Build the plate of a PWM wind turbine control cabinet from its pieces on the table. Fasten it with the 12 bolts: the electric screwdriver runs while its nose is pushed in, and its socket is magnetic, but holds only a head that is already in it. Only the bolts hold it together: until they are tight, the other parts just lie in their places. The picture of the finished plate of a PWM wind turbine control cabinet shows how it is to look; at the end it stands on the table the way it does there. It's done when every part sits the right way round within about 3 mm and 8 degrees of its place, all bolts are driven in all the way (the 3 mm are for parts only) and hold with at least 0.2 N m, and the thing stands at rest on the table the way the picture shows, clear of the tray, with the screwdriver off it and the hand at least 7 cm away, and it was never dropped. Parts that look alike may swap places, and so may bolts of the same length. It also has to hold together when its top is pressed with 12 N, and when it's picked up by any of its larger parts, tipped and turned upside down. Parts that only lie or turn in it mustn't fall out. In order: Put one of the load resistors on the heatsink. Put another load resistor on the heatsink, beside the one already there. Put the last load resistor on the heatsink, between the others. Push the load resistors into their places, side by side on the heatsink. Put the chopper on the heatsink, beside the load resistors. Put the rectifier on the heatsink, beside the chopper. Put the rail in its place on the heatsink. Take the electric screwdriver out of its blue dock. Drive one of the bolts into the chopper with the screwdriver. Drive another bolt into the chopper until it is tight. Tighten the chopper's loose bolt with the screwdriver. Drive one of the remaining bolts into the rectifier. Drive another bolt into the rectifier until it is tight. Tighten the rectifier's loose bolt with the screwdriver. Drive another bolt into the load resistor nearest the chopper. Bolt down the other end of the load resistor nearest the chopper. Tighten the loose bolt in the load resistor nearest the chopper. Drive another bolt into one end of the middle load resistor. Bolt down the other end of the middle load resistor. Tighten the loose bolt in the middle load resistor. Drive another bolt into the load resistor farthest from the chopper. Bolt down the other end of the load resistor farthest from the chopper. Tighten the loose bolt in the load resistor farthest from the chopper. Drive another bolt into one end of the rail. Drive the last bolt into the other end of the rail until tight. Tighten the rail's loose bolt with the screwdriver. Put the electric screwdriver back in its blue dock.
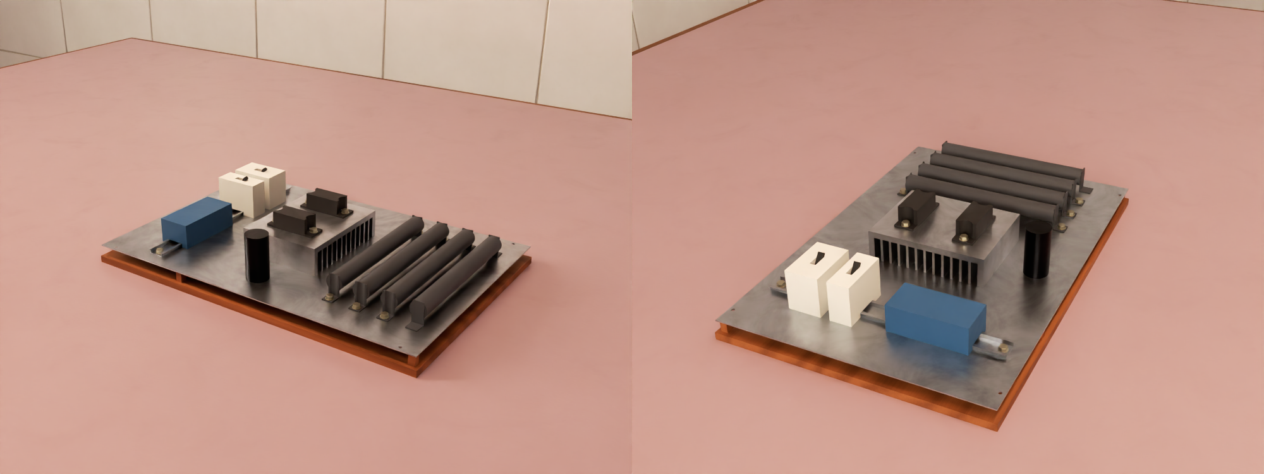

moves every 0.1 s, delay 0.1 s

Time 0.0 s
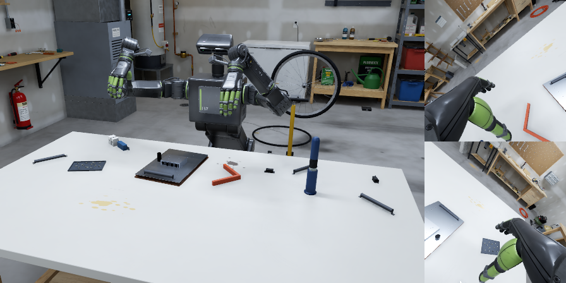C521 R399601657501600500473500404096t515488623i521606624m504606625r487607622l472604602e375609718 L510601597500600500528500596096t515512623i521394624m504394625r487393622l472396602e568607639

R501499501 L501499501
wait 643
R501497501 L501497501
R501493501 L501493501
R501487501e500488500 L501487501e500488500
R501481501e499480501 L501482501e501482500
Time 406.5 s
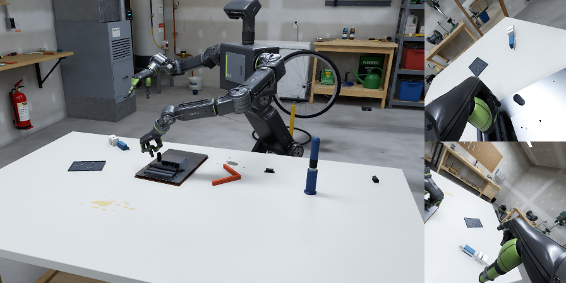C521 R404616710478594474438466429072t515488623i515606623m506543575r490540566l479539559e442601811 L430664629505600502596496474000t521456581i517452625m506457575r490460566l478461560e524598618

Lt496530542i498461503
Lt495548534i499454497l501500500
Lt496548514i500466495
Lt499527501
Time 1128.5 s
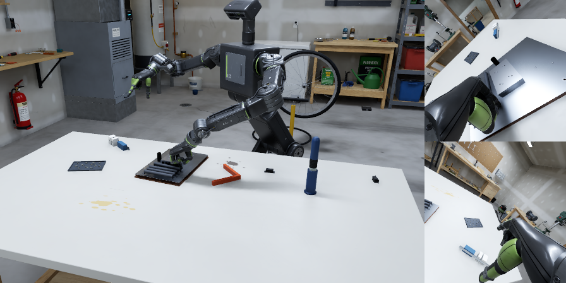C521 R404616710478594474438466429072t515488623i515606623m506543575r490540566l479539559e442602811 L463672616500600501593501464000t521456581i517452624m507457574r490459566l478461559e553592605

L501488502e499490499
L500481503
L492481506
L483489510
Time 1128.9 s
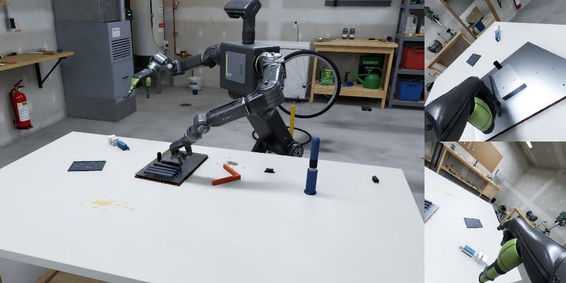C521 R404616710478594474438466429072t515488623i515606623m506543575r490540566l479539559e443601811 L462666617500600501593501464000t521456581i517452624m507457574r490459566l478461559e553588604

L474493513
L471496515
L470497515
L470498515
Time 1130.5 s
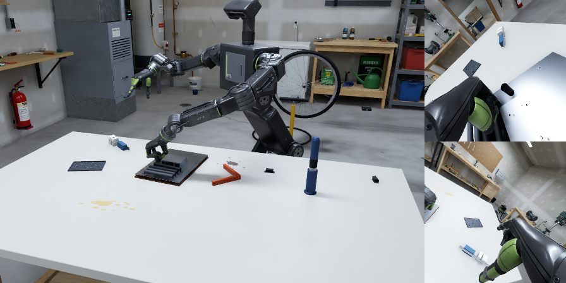C521 R404616710478594474438466429072t515488623i515606623m506543575r490540566l479539559e442601811 L435671629500600501593500464000t521456581i517452624m507457574r490459566l478461559e527595615

L501499499
L501500499
L500500498
hold
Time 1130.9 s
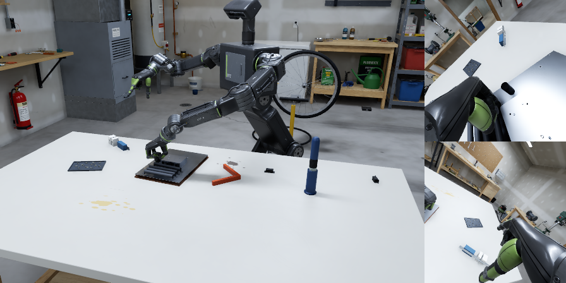C521 R404616710478594474438466429072t515488623i515606623m506543575r490540566l479539559e442601811 L435672629500600501593500464000t521456581i517452624m507457574r490459566l478461559e527595615

L500499498
hold
L501499497
L501500497
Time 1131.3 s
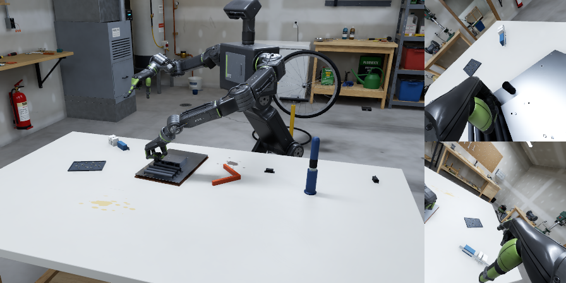C521 R404616710478594474438466429072t515488623i515606623m506543575r490540566l479539559e442601811 L435672628500600501593500464000t521456581i517453624m507457574r490459566l478461559e527596616

Li500499500
L501499499
hold
L501499500i500501500
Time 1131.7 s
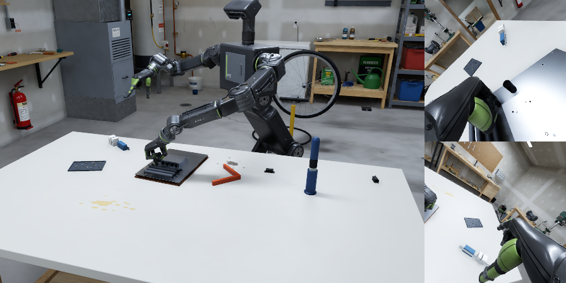C521 R404616710478594474438466429072t515488623i515606623m506543575r490540566l479539559e442601811 L434672627500600501593501464000t521456581i517452624m507457574r490459566l478461559e527596616

Li500502499
Li500501500
hold
hold
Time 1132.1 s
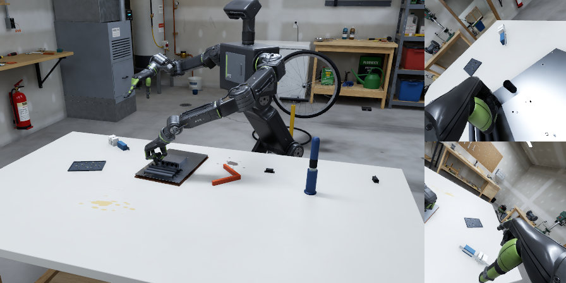C521 R404616710478594474438466429072t515488623i515606623m506543575r490540566l479539559e442601811 L434672627500600501593500464000t521456581i517453624m507457574r490459566l478461559e526596616

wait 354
L501498500
L501496500
L501494501
L501491501
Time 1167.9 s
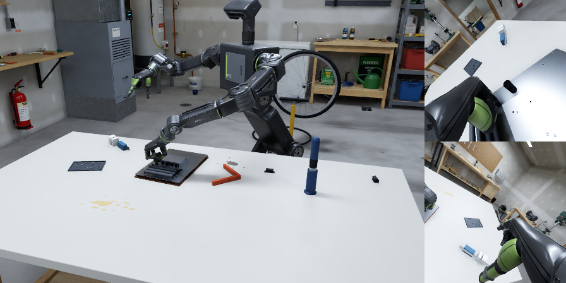C521 R404616710478594474438466429072t515488623i515606623m506543575r490540566l479539559e442601811 L434672627500600501593501464000t521456581i517452624m507457574r490459566l478461559e527596616

L501486501
L501478500
L501473499500498500500e501481495
L500479499499491500500
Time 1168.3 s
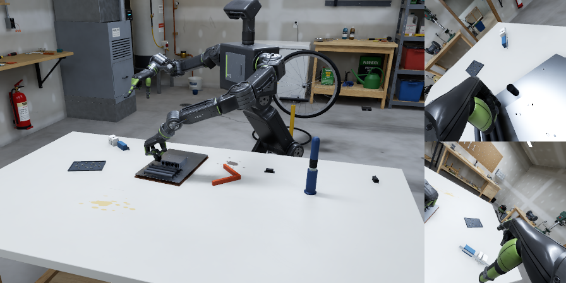C521 R404616710478594474438466429072t515488623i515606623m506543575r490540566l479539559e442601811 L434666627500600500593500464000t521456581i517452624m507457574r490459566l478461559e527592614

L499487499499485500500
L499496500500483499500
L499498500499482499500
L499499500499482500500
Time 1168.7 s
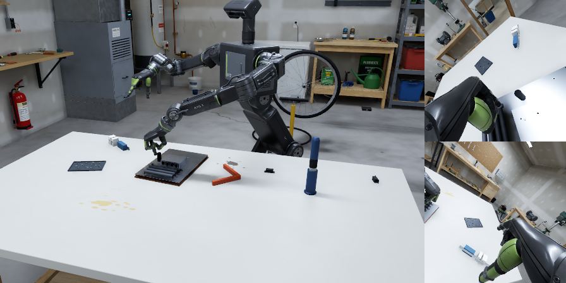C521 R404616710478594474438466429072t515488623i515606623m506543575r490540566l479539559e443601811 L434660626500600500598499482000t521456581i517452624m507457574r490459566l478461559e527584613

L499498500499482500500e492487504
L500499500500482500500
L499499500500482500500
L499499500499481500500
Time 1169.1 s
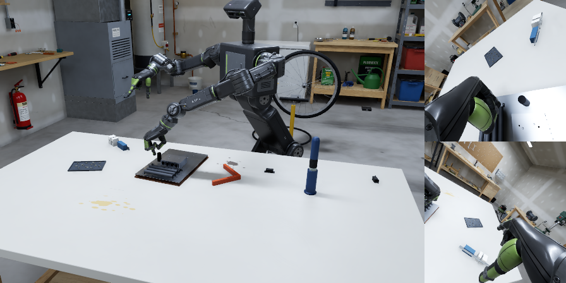C521 R404616710478594474438466429072t515488623i515606623m506543575r490540566l479539559e443601811 L433660626501600498600499508000t521456581i517452624m507457574r490459566l478461559e524578614

L499499500499481500500
L499499500499482500500e490500507
L499499500499482500500
L499498499499482500500
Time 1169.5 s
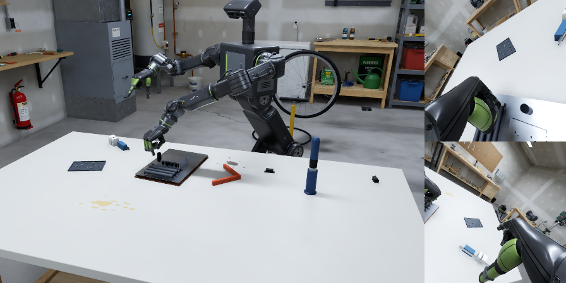C521 R404616710478594474438466429072t515488623i515606623m506543575r490540566l479539559e443601811 L432660626502600498594499535000t521456581i517452624m507457574r490459566l478461559e521579616

L500499500499482499500
L500499499499482499500
L499499499499482500500
L499499499499482500500e487501512
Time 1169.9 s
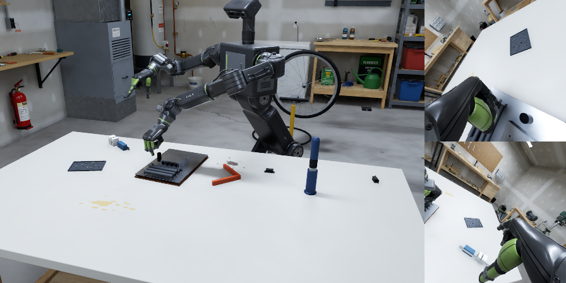C521 R404616710478594474438466429072t515488623i515606623m506543575r490540566l479539559e443601811 L431660626504600497580498559000t521456581i517452624m507457574r490459566l478461559e517580619

L500499500499482500500
L499498499499482499500
L500499499499483499500
L500499499499484500500
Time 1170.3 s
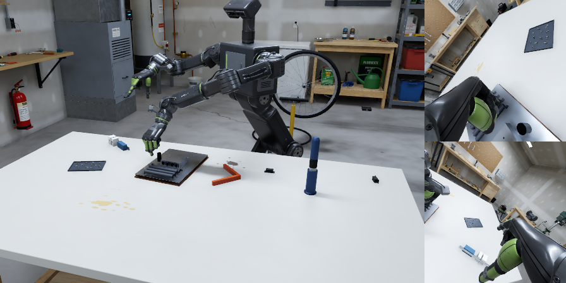C521 R404616710478594474438466429072t515488623i515606623m506543575r490540566l479539559e443601811 L430660625505600497561499579000t521456581i517452624m507457574r490459566l478461559e512581624

L500499499499485500500
L499499500500488500500
L500499500500491500500
L501499500500495500500
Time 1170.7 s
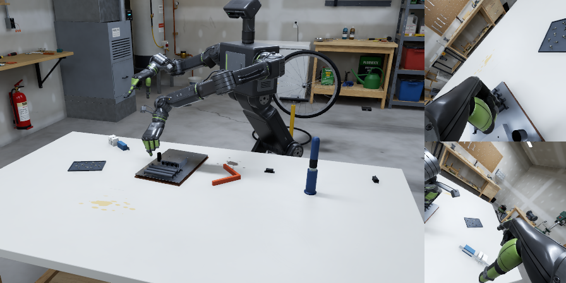C521 R404616710478594474438466429072t515488623i515606623m506543575r490540566l479539559e443601811 L430660625506600498542499591000t521456581i517452624m507457574r490459566l478461559e507583629

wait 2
L502499500500500500500
hold
L501499500
hold
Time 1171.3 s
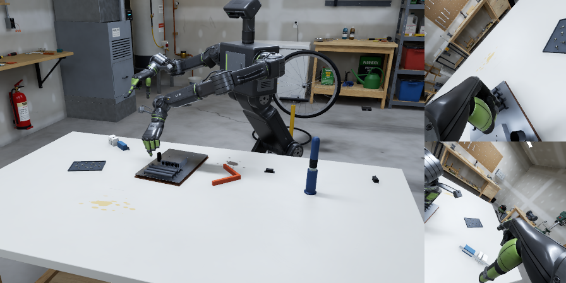C521 R404616710478594474438466429072t515488623i515606623m506543575r490540566l479539559e443601811 L430660625507600498538499593000t521456581i517452624m507457574r490459566l478461559e507583630

hold
Lt500500501i499497501
Lt499501515i498484504
Lt497517536i497464504
Lt495545540i498458501l501500500
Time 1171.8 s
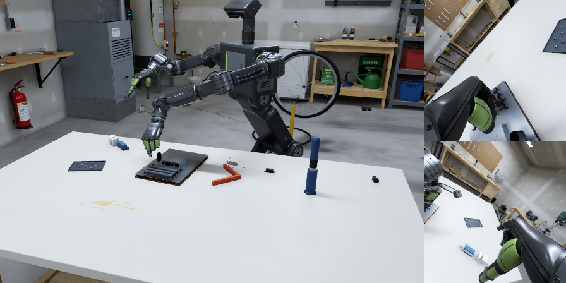C521 R404616710478594474438466429072t515488623i515606623m506543575r490540566l479539559e443601811 L430660625507600498538499592000t520456591i516442627m507457574r490459566l478461559e507583630

Lt496549525i500461496
Lt498538506i501475495
Lt499518498
hold
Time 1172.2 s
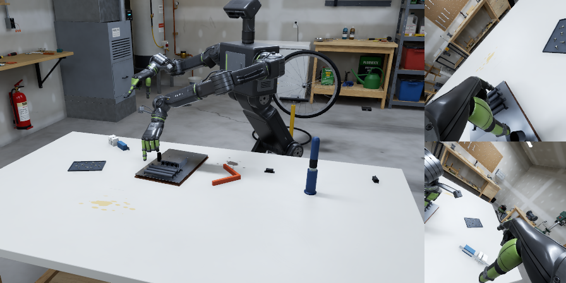C521 R404616710478594474438466429072t515488623i515606623m506543575r490540566l479539559e443601811 L430660625507600498538499592066t516508624i515397625m507457574r490459566l478461559e507583630

hold
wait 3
Lt500496501i500502501
Lt500490502i500505502
Lt500490501
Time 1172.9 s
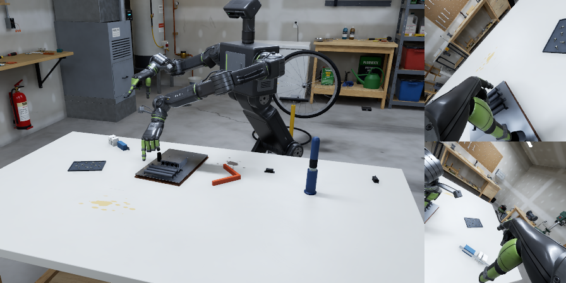C521 R404616710478594474438466429072t515488623i515606623m506543575r490540566l479539559e443601811 L430660625507600498538499592070t515511623i515395624m507457574r490459566l478461559e507583630

Li500505501
Lt500496500i500504500
Lt500495500
Lt500494500i500498499
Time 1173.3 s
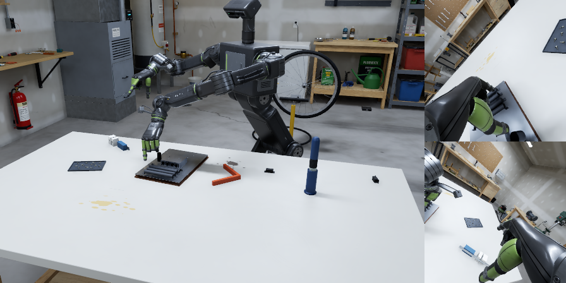C521 R404616710478594474438466429072t515488623i515606623m506543575r490540566l479539559e443601811 L430660625507600498538499592055t515501624i515405627m507457574r490459566l478461559e507583630

Lt500494500
Lt500495500
Lt500495500
Lt500495500i500491498
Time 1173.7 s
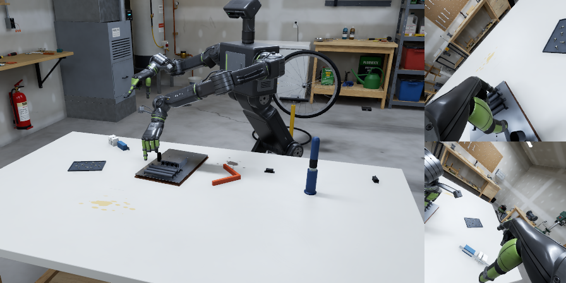C521 R404616710478594474438466429072t515488623i515606623m506543575r490540566l479539559e443601811 L430660625507600498538499592047t515494624i515407627m507457574r490459566l478461559e507583630

Lt500496500
Lt500496500
Lt500496500
hold
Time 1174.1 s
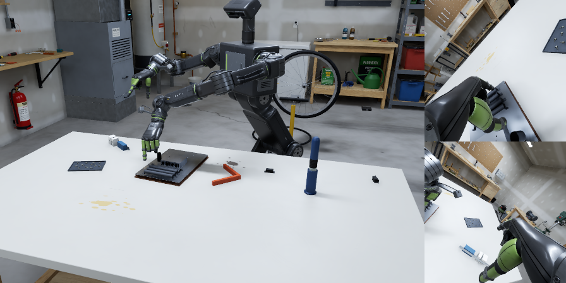C521 R404616710478594474438466429072t515488623i515606623m506543575r490540566l479539559e443601811 L430660625507600498538499592046t515488624i515399625m507457574r490459566l478461559e507583630

Lt500497500
hold
Lt500498500
Lt500502500
Lt500497500i499505502r500500499
Lt501491499i500512503m500500497r500500497l501500498
Lt501484498i500517503
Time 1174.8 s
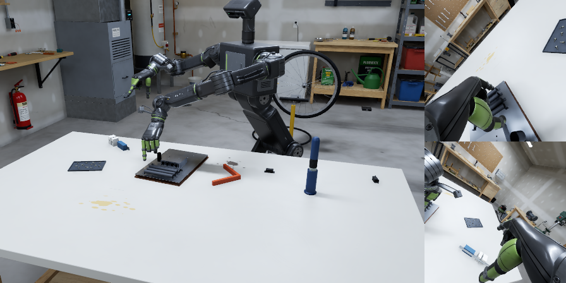C521 R404616710478594474438466429072t515488623i515606623m506543575r490540566l479539559e443601811 L430660625507600498538499592041t515485624i515400626m507457574r490459566l478461559e507583630

Lt501486498i501515502m500500497r500500497l501499497
Lt500491498i500510500m500500497r500500497
Lt500495499i500504499m500500497r500500497l501500498
Lt500484498i501524491m500500497r500500497l500500498
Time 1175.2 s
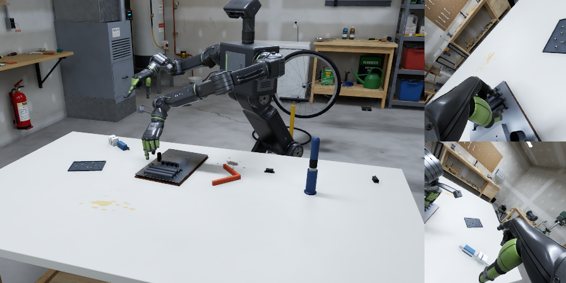C521 R404616710478594474438466429072t515488623i515606623m506543575r490540566l479539559e443601811 L430660625507600498538499592014t516469622i516423629m507456570r490459562l479460556e507583630

Lt501473496i502523492m500500497r500500497l500500498
Lt501476496i502516492m500500497l500500498
Li501503498m500500497r500499497l500499498
Li501507497l500499498
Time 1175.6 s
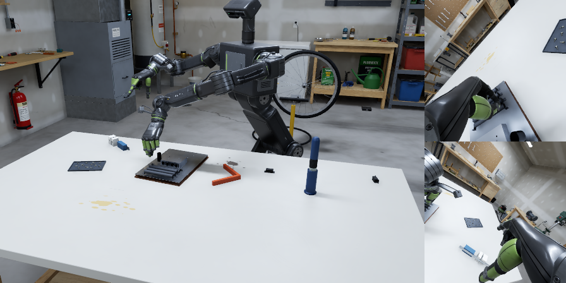C521 R404616710478594474438466429072t515488623i515606623m506543575r490540566l479539559e443601811 L430660625507600498538499592000t516451622i516440624m507456566r490459559l479460554e507583630

Li501509497m500499498
Lr499499499l500499499
hold
Lr500498499
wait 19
L501503500
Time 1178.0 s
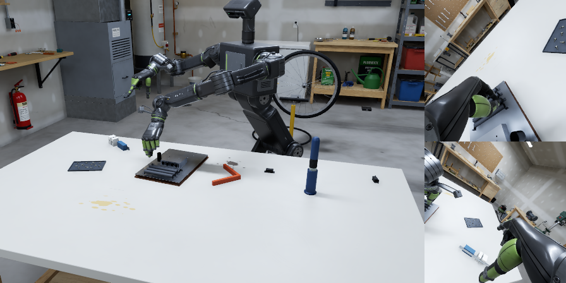C521 R404616710478594474438466429072t515488623i515606623m506543575r490540566l479539559e443601811 L430660625507600498538499592000t516448622i516438624m507455563r490457556l478458551e507583630

L501508500
L501512500e496506506
L502513500
L502509501
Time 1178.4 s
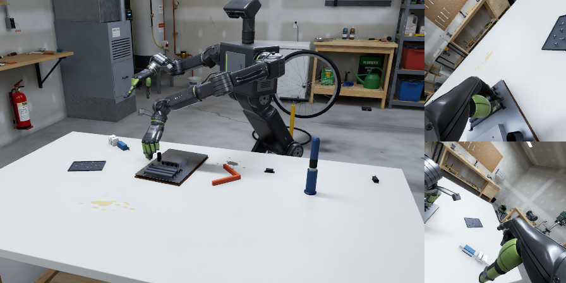C521 R404616710478594474438466429072t515488623i515606623m506543575r490540566l479539559e443601811 L429664625507600498538499592000t516448622i516438624m507455563r490457556l478458551e506585631

hold
hold
hold
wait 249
L501499500499500500500
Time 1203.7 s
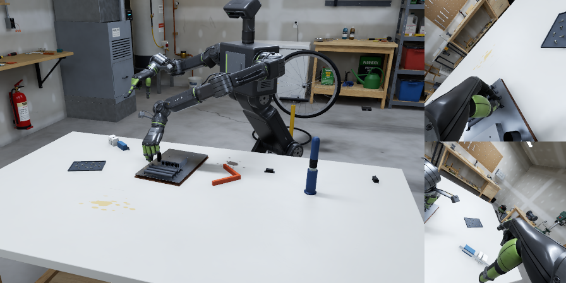C521 R404616710478594474438466429072t515488623i515606623m506543575r490540566l479539559e443601811 L430666625507600498538499593000t516448622i516438624m507455563r490457556l478458551e506586632

L502500501496500502500
L503502503493501503500
L504503504490501504500
L504504505489501505500
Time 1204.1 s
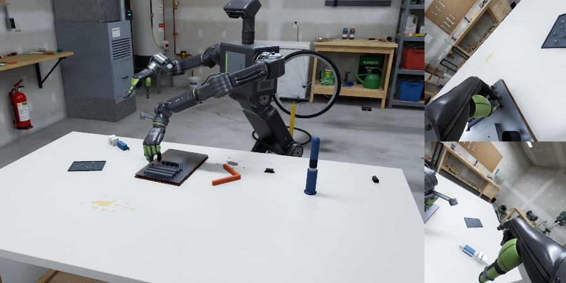C521 R404616710478594474438466429072t515488623i515606623m506543575r490540566l479539559e443601811 L430667626504599490539507592000t516448622i516438624m507455563r490457556l478458551e505587633

L504505504490501505500
L503505503493501503500
L502504502496500502500e499510503
L502503500
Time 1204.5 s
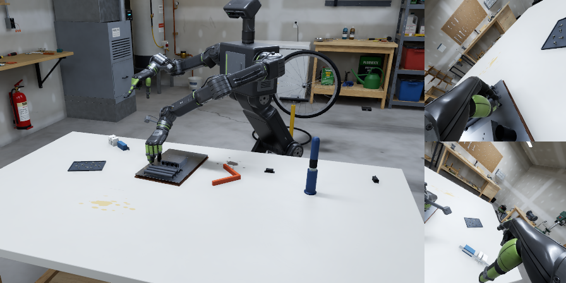C521 R404616710478594474438466429072t515488623i515606623m506543575r490540566l479539559e443601811 L431669627498597478539521590000t516448622i516438624m507455563r490457556l478458551e504589635

L502502499
L501500499
L501502500
L501502500
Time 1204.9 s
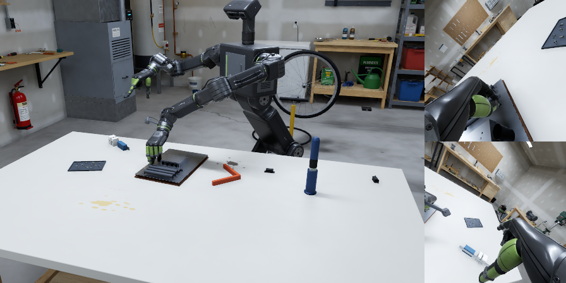C521 R404616710478594474438466429072t515488623i515606623m506543575r490540566l479539559e442601811 L431670627497597477538522590000t516448622i516438624m507455563r490457556l478458551e504591635

L502501500t501493497i501507498
L502501499t500497499i500503499m500500501r499501501
L502501499t500499500i500501500m500500502r500501502l501500501
L502502499t500497500r500501502l501501502
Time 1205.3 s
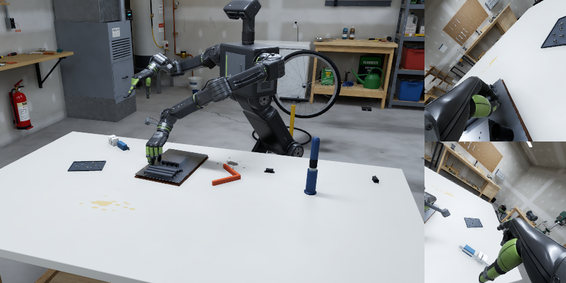C521 R404616710478594474438466429072t515488623i515606623m506543575r490540566l479539559e442601811 L431671626497597477538522590000t515448622i516437624m507455564r490457556l478458551e504592635

L501503499t501498499i501504499m500501502
Lt501495498i501506498
L501504499t501494498i501507498m500500501
L501504499t501493498i501508498
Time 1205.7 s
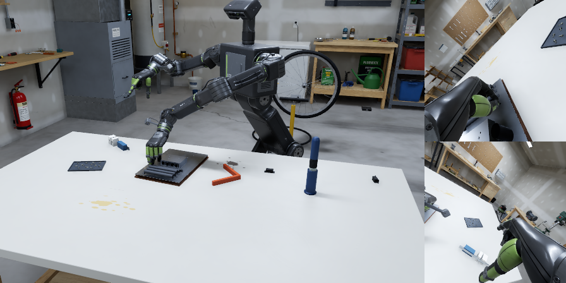C521 R404616710478594474438466429072t515488623i515606623m506543575r490540566l479539559e442602811 L431671627497597477538523590000t515448622i516437624m507456565r490458558l479459553e504592635

L502504499t501493497i501509497m500500499l500499499
L502505499t502492497i501510497m500500499r500499499
Lt502491496i501512496m500500498
Lr500499498l500500499
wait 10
L503506499
hold
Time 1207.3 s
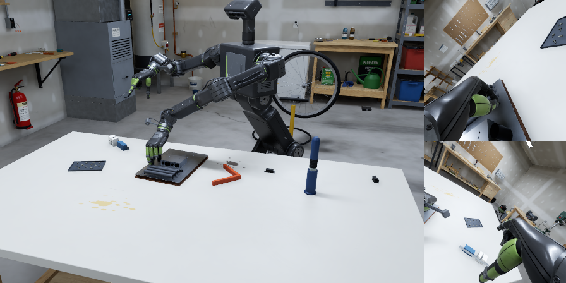C521 R404616710478594474438466429072t515488623i515606623m506543575r490540566l479539559e442602811 L430672627497597476538523589000t514446622i515437624m507454564r490457556l478459551e504592636

L503506500
hold
Lt502494496
L503506500
hold
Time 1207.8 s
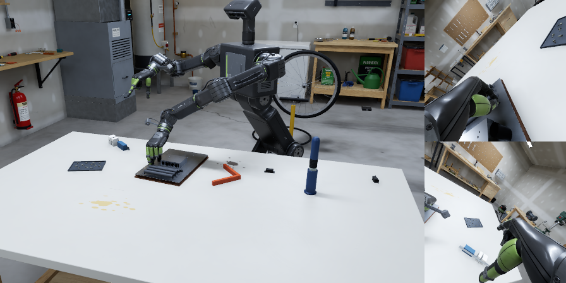C521 R404616710478594474438466429072t515488623i515606623m506543575r490540566l479539559e442602811 L431672627497597476538523589000t514445621i515436624m507454564r490457556l478459551e504592636

L502506500m500500499
hold
Lt501497500i501506498
Lt501501502i501503499m500501501r500500501
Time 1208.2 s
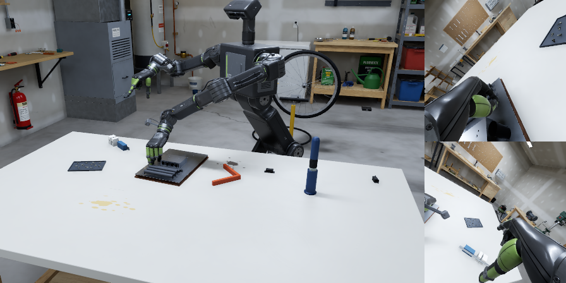C521 R404616710478594474438466429072t515488623i515606623m506543575r490540566l479539559e442602811 L431672627497597476538523589000t515444619i516438624m507454563r490457556l478459551e504593636

Lt501503502i500501500m500501502r500501502l501500501
L502505498t501504502i500501500m500502503r500501503l501501502
Lm500502503r500501503l501501503
Li500501500m500501504
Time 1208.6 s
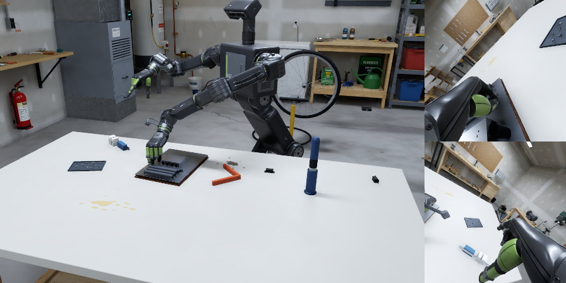C521 R404616710478594474438466429072t515488623i515606623m506543575r490540566l479539559e442602811 L431672627497597476538523589000t515444620i516438624m507455565r490458559l479459553e504593636

L503506498501500499500
Lr500501501l500500501
hold
hold
hold
hold
hold
hold
hold
hold
hold
hold
Lt500504502
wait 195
L502505499
L502504499
L503503500
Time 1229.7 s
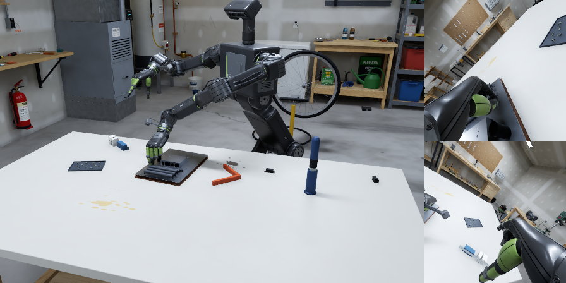C521 R404616710478594474438466429072t515488623i515606623m506543575r490540566l479539559e442602811 L431672627497597476539523589000t515444620i516437624m507456567r490459561l479460555e504593636

hold
L502503499
hold
Lt500497499
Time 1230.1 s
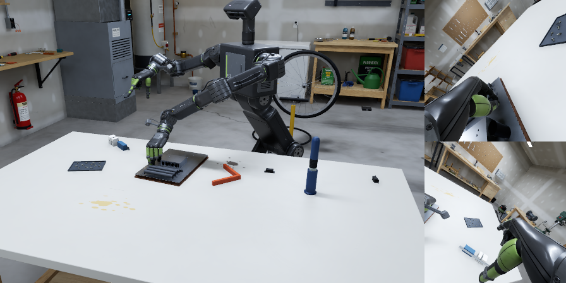C521 R404616710478594474438466429072t515488623i515606623m506543575r490540566l479539559e442602811 L431673627498597477539522590000t515449622i515436624m507456568r490459561l479460555e504593636

Lt501496499i501503499
Lt501495498i501505499r499499499l500500499
Lt501494498i501506499m500500499
Lt501493497i501507498m500500498r500499498
Lt501492497i501508498l500499499
Lt501491496i501509497m500500498r500500498l500499498
Lt501490496i501510497m500500498r500499498
Lt501489495i501511496m500500497
Lr500499499l500500499
Lt501487495i502513497r500500499
L502500500m500500498
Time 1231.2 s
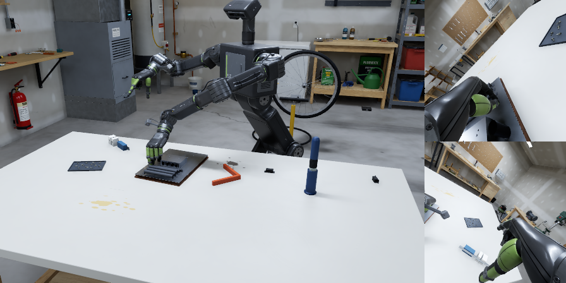C521 R404616710478594474438466429072t515488623i515606623m506543575r490540566l479539559e442602811 L431673627498597477539522590000t516447622i515437624m507455565r490457557l478459552e504593636

hold
Lt501487494i502514495l500499499
hold
Lt501490496i502511497
